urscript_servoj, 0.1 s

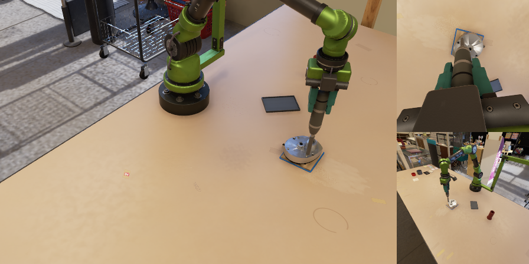R joints 10 25 13 81 -32 88 38, 462 -5 209, 0 -1 -100, -87 -49 0, 31. Camera 749 -820 841, -48 57 -66, 77 64 0
servoj([0.1688, 0.4411, 0.2230, 1.4142, -0.5511, 1.5387, 0.6718])
rq_move(170)

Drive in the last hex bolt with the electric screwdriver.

servoj([0.1705, 0.4417, 0.2226, 1.4296, -0.5441, 1.5179, 0.6797])
rq_move(254)
